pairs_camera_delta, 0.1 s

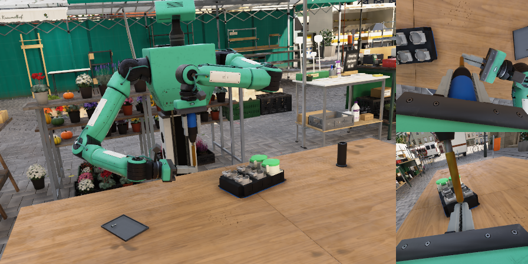R -22 143 1264, 97 2 25, 24 24 -94, 3. L -22 -2 1225, 7 96 25, -94 15 -29, 36. Base. Camera 600, -7 -96 -27

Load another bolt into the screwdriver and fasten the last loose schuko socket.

R: position x=+0 y=-1 z=-1 rotation rx=+0.0 ry=+0.1 rz=-0.2 grip=-2 | L: position x=+0 y=+5 z=+1 rotation rx=+0.0 ry=+0.0 rz=-0.1 grip=-36 | base forward=+0 left=+0 turn_left=+0.0
